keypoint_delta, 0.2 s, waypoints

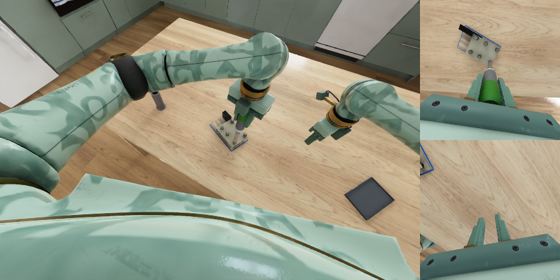R 366 479 250, 0 100 0, 87 0 50, 23. L 104 401 278, -2 100 -1, 77 1 -64, 32. Base. Camera 601, 0 89 46, 100 0 0

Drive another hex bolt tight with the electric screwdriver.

R500500500 L507485503477499522526500483 B500500500
